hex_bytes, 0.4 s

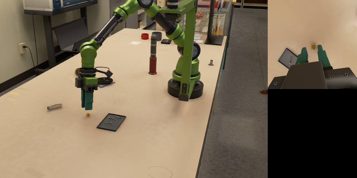R -188 528 1008, -6 98 -21, -50 16 85, 30. Camera 576, 0 41 91, 100 0 0

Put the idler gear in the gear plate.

7DD7CA835713778E4DA45
